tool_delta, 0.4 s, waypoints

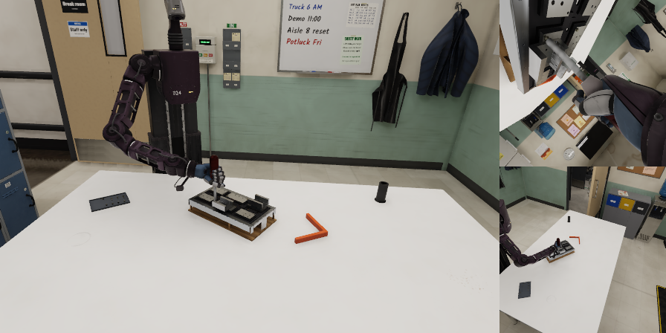R -83 495 966, 71 6 -71, 69 18 70, 0, tips 31 55 86, 16 29 61, 5 27 61, -7 23 58, -17 23 58. Base. Camera 671, 1 41 91, 100 -2 0

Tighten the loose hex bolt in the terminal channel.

R503501499499499501500t497503498i502509483m500509486r498513488l499512480 B500500500
